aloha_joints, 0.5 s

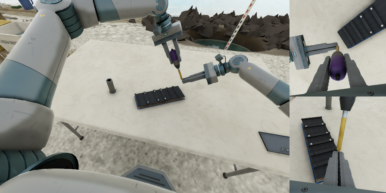R joints 69 40 -70 81 -60 62 -64, 685 -94 871, -2 82 -57, 100 2 0, 2. L joints 104 23 -97 82 117 -66 56, 685 -13 1001, 3 -46 -89, -1 89 -46, 33. Torso joints 613. Base. Head 14 50. Camera 131 18 1334, 62 16 -77, 24 -97 0
[1.819, 0.398, -1.698, 1.422, 2.046, -1.150, 0.977, 0.26, 1.200, 0.690, -1.218, 1.417, -1.045, 1.089, -1.110, 0.02, 0.613, 0.000, 0.000, 0.000, 0.245, 0.873]

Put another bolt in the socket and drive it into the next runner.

[1.819, 0.399, -1.697, 1.423, 2.047, -1.150, 0.977, 0.00, 1.201, 0.692, -1.219, 1.426, -1.046, 1.086, -1.102, 0.03, 0.614, 0.000, 0.000, 0.000, 0.242, 0.874]
